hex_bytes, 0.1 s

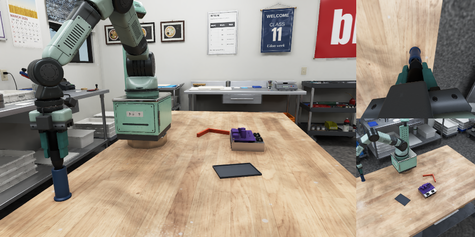R -350 232 628, -1 100 0, -100 0 2, 33. Camera 372, 0 22 98, 100 2 0

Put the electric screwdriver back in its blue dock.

7FA80081E800800800FF8
